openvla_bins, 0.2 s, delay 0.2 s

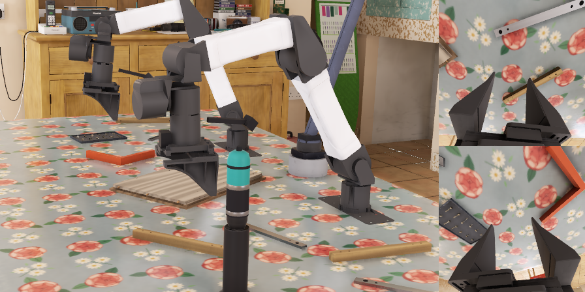R -296 -88 2035, -10 98 14, 20 16 -97, 69. L -19 76 1377, 1 97 24, 24 23 -94, 60. Camera 473, 2 -97 -22

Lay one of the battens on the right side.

125 126 162 123 136 138 235 126 138 118 129 148 136 177
